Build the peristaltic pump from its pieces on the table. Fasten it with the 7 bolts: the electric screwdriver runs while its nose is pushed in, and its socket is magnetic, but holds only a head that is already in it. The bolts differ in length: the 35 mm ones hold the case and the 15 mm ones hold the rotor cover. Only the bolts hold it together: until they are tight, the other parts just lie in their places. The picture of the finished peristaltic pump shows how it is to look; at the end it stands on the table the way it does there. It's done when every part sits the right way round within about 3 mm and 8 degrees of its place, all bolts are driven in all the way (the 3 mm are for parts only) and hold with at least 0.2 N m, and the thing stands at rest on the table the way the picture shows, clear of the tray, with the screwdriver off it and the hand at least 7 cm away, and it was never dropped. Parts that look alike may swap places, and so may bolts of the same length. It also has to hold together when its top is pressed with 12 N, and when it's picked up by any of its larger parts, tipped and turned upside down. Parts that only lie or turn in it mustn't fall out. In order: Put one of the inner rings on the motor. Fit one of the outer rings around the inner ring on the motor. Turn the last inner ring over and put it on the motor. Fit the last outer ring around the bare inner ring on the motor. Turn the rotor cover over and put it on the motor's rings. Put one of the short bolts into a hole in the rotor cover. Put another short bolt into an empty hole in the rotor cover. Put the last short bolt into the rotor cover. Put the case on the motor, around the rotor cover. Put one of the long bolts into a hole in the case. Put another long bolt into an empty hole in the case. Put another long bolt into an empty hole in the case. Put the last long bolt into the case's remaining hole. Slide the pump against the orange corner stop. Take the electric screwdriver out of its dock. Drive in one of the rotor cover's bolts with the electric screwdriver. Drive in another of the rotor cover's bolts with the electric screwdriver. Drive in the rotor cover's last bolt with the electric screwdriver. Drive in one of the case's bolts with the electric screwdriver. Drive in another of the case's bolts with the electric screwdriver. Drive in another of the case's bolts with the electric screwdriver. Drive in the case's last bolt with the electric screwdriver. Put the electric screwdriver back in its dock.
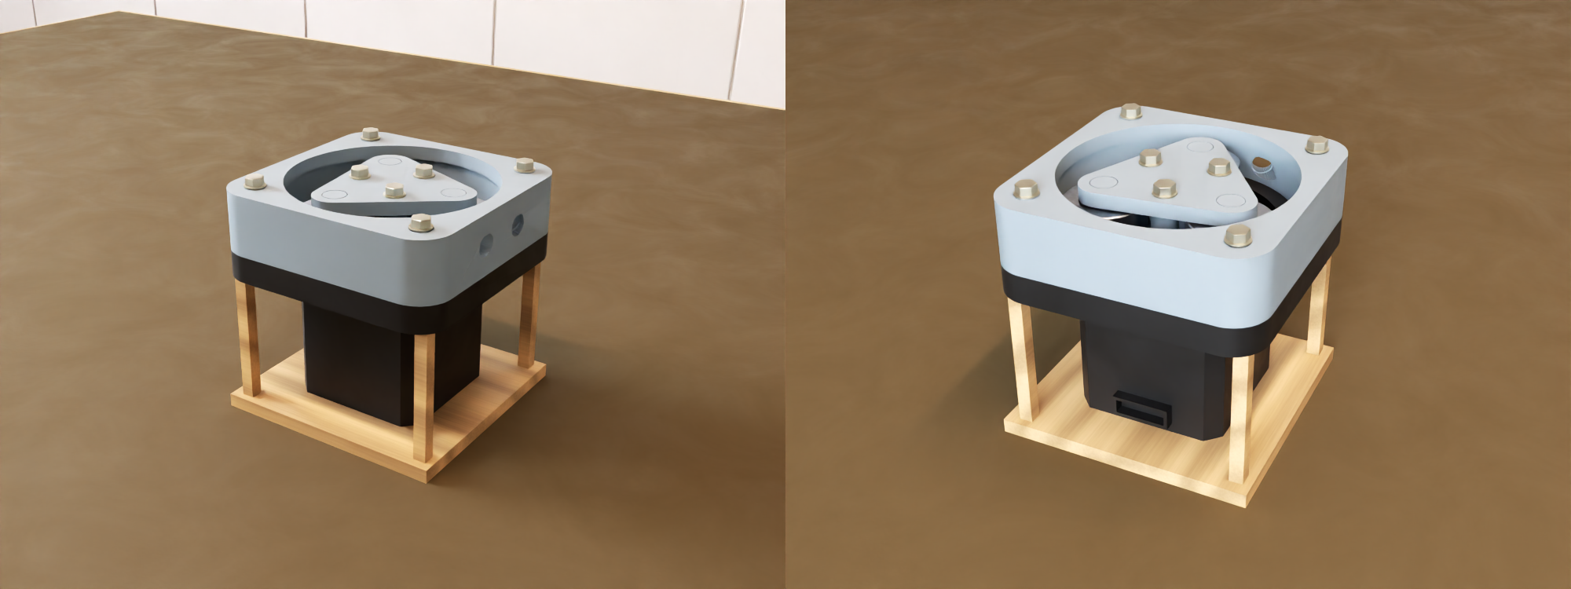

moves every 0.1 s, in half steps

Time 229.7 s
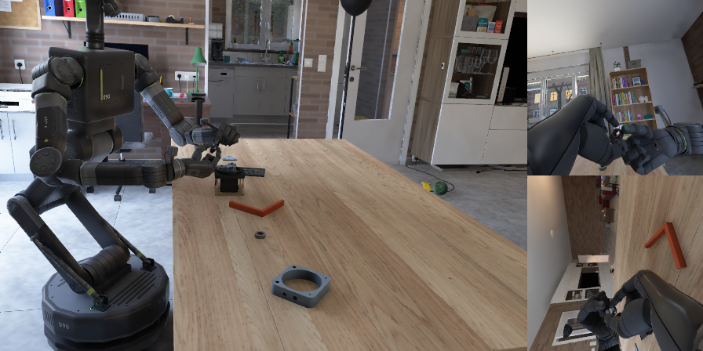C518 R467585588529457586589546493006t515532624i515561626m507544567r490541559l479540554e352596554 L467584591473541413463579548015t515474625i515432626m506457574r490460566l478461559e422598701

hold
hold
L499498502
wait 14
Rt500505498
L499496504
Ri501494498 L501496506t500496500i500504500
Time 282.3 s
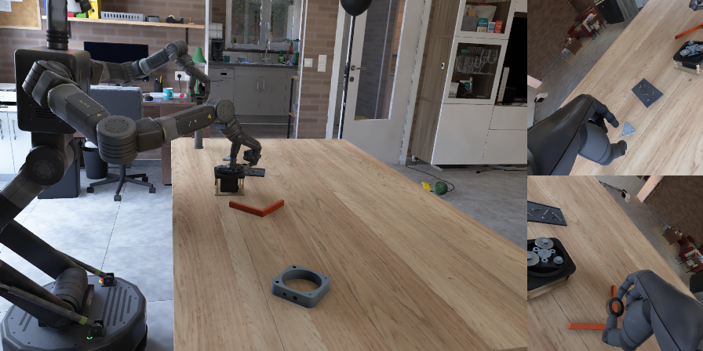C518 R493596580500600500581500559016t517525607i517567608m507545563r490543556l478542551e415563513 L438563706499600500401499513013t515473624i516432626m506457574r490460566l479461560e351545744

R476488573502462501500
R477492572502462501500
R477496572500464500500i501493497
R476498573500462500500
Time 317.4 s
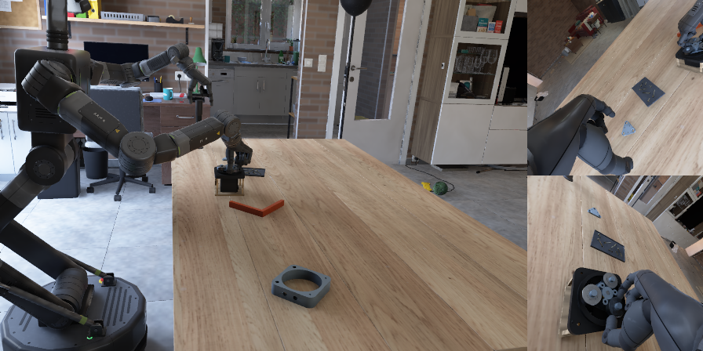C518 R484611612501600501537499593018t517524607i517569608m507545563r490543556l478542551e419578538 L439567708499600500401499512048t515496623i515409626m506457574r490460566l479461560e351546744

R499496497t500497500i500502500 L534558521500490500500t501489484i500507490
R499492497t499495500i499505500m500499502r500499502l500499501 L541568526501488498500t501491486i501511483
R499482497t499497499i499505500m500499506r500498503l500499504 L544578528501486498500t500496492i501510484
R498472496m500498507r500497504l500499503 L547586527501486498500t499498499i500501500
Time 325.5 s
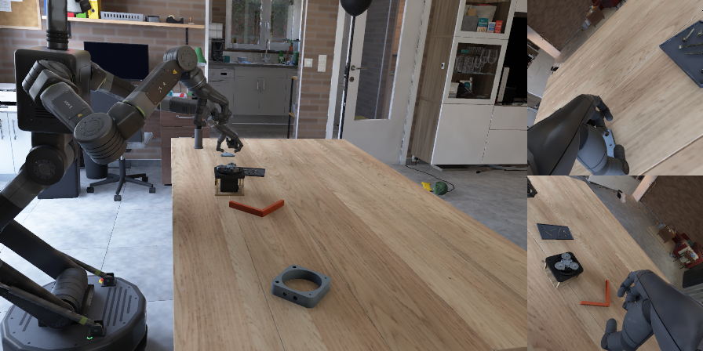C518 R469562566500600500585500553025t516519606i517574607m507544574r490540566l479539560e408560503 L468626727500600499401500484027t516483607i516424608m506457574r490460566l479461559e366569731

L488472542
L485470550
L485476553500498500500
L488490545
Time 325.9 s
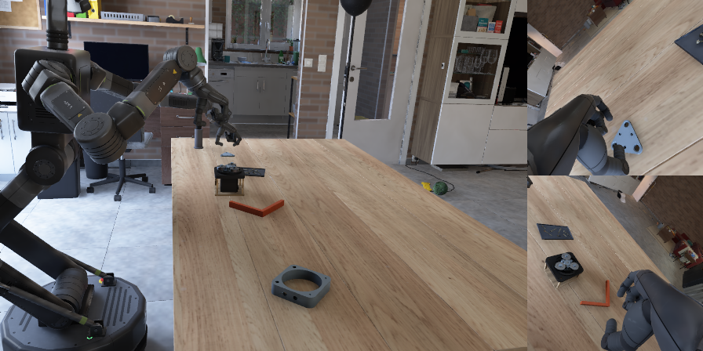C518 R468562567500600500585500553025t516519606i517574607m507544574r490540566l479539560e408560503 L466621738500600499401500483027t516483607i516424608m506457574r490460566l479461559e364566734

L491504535
L494518520
L496524509
L499524502
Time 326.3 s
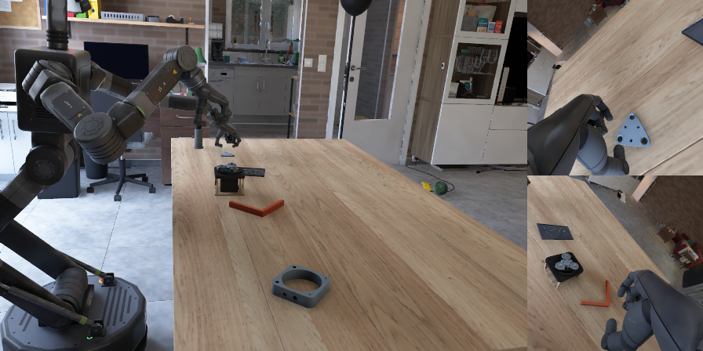C518 R468562567500600500585500553025t516519606i517574607m507544574r490540566l479539560e408560503 L465625742500600499401500483027t516483607i516424608m506457574r490460566l479461559e363566734

L498516499
L498508499
hold
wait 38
L498500499
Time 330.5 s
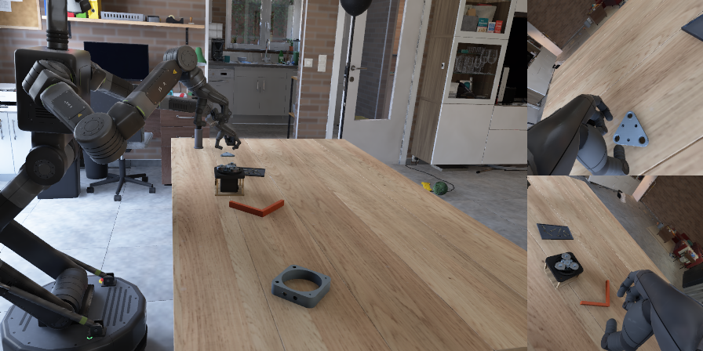C518 R468562567500600500585500553025t516519606i517574607m507544574r490540566l479539560e408560503 L465627742500600499401500483027t516483607i516424608m506457574r490460566l479461559e364567733

L496502499
L496504499
L498506499
L498508499500498500500
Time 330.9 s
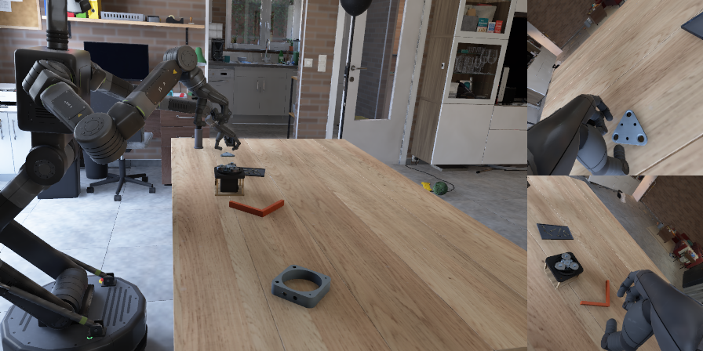C518 R468562567500600500585500553025t516519606i517574607m507544574r490540566l479539560e408560503 L465628742500600499401500483027t516483607i516424608m506457574r490460566l479461559e364568733

L497510498
L497510498
L497508498
L497506498
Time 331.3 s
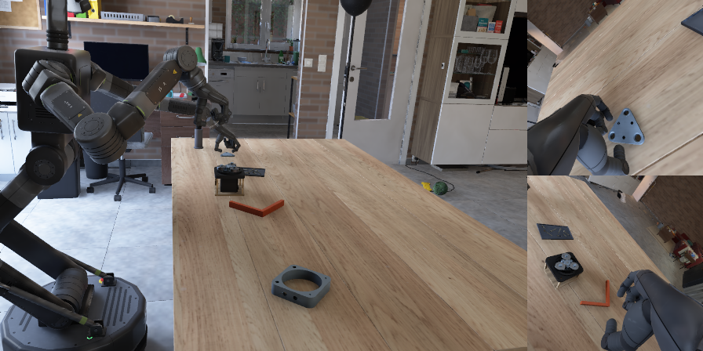C518 R468562567500600500585500553025t516519606i517574607m507544574r490540566l479539560e408560503 L464630742500600499402500482027t516483607i516424608m506457574r490460566l479461559e363569732

L498506499
L498504499e503496502
L498502499
L499500502
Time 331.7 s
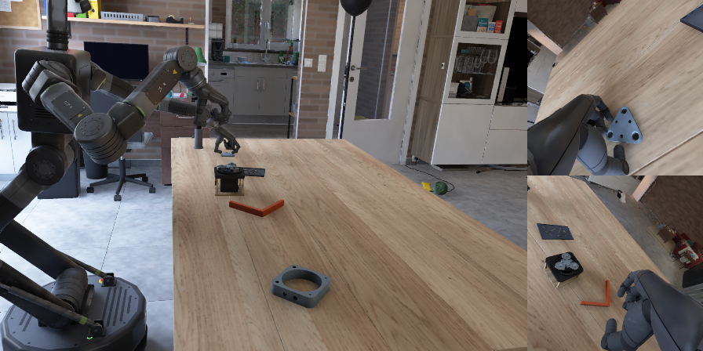C518 R468562567500600500585500553025t516519606i517574607m507544574r490540566l479539560e409560503 L464632742500600499402500482027t516483607i516424608m506457574r490460566l479461559e364569732

L499500502
L500502500
hold
L498502499
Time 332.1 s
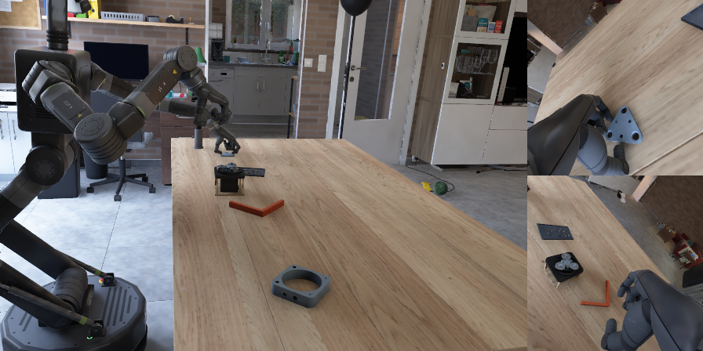C518 R468562567500600500585500553025t516519606i517574607m507544574r490540566l479539560e409560503 L464632742500600499402500482027t516483607i516424608m506457574r490460566l479461559e364569732

hold
L498498499i500499500
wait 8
L498498496
L500496493
L501496491500504500500
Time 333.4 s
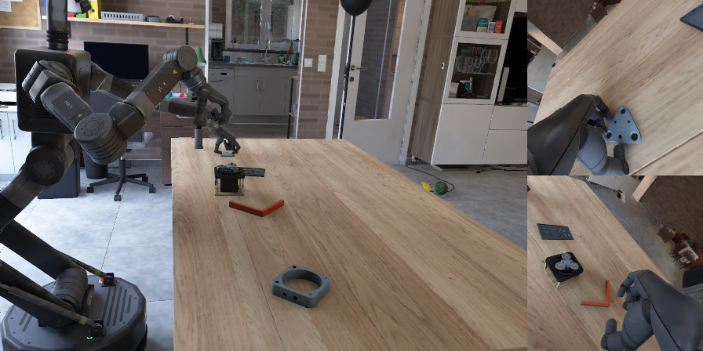C518 R468562567500600500585500553025t516519606i517574607m507544574r490540566l479539560e409560503 L464632741500600499402500482028t516483607i516423607m506457574r490460566l479461559e364569732

L504496488500510500500
L504498483500520500500
L504498481500530500500
L502498480500536500500
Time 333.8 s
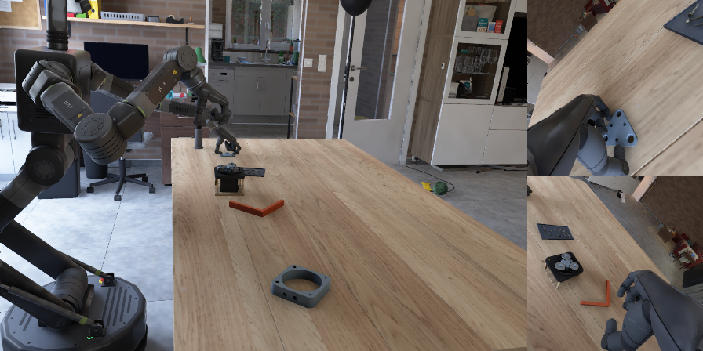C518 R468562567500600500585500553025t516519606i517574607m507544574r490540566l479539560e409560503 L465632738500600499400500495028t516483607i516423607m506457574r490460566l479461559e365569731

L500498478500538500500
L500498476500540500500
L500498476500540500500i500501500
L496498478500540500500
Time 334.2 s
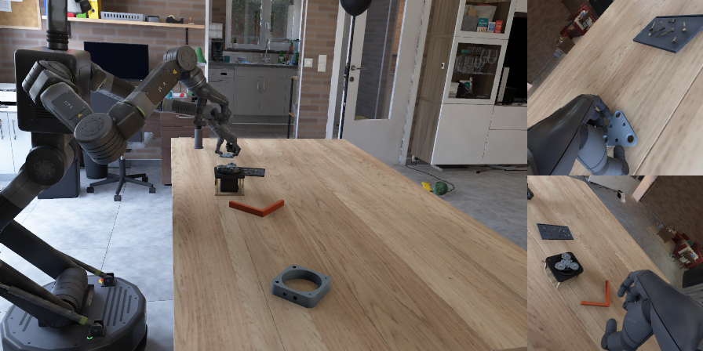C518 R468562567500600500585500553025t516519606i517574607m507544574r490540566l479539560e409560503 L466632734500600499403500523028t516483607i516423607m506457574r490460566l479461559e368570729

L495498479500540500500
L493498478500538500500
L489496478500534500500
L483498471500524500500
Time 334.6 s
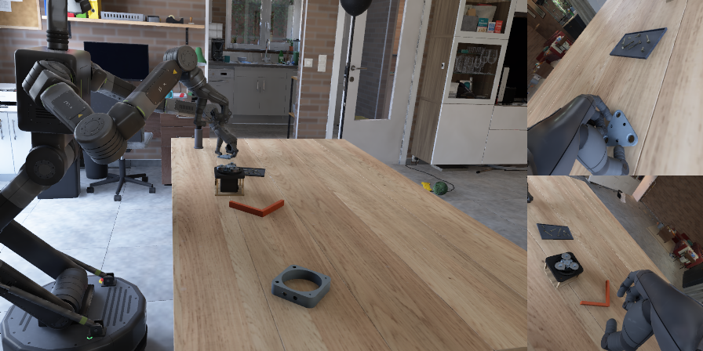C518 R469562567500600500585500553025t516519606i517574607m507544574r490540566l479539560e409560503 L465632729500600499412500548028t516483607i516423607m506457574r490460566l479461559e371570727

L478498468500514500500
L475500466
L476498464
L476498464
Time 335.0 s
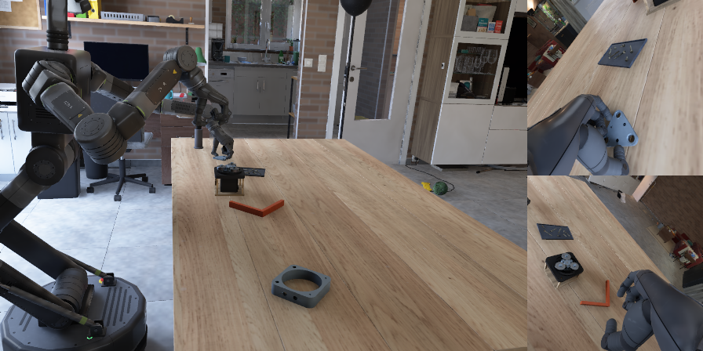C518 R468562567500600500585500553025t516519606i517574607m507544574r490540566l479539560e409560503 L460632722500600499416500554028t516483607i516423607m506457574r490460566l479461559e366572730

L477496462
L476496461e475496515
L476498464
L476498464
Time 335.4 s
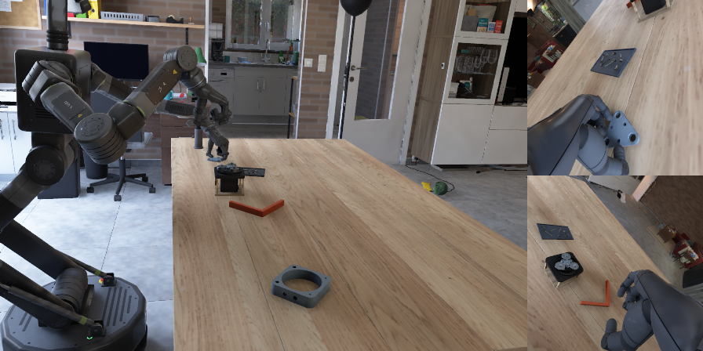C518 R468562566500600500585500553025t516519606i517574607m507544574r490540566l479539560e409560503 L456632715500600499415500553028t516483607i516423607m506457574r490460566l479461559e360571733

L475500466
L476498464
L476496464
L477498460
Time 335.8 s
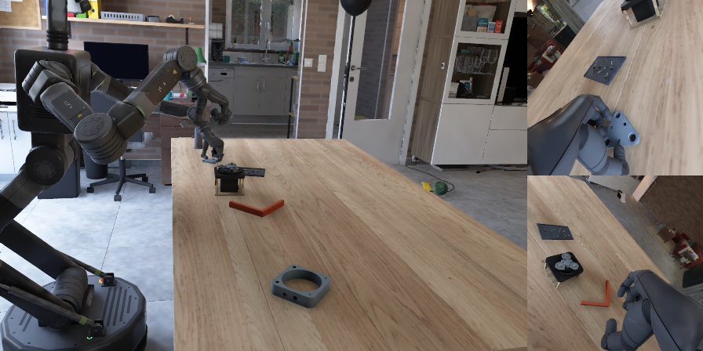C518 R468562567500600500585500553025t516519606i517574607m507544574r490540566l479539560e409560503 L451632708499600499415500553028t516483607i516423607m506457574r490460566l479461559e356571735

L479500461
L477498462
L476498464
L475498463
